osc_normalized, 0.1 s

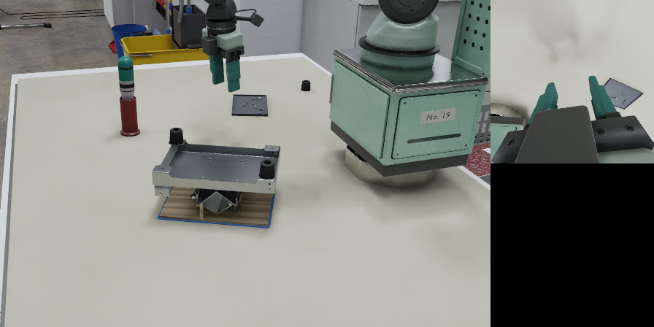R 304 -251 142, -9 -4 -100, 32 -95 1, 52. Camera 674 1009 591, -28 -85 -45, -95 31 2

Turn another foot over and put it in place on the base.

[-0.091, -0.094, -0.006, 0.004, -0.062, -0.058, -0.11]
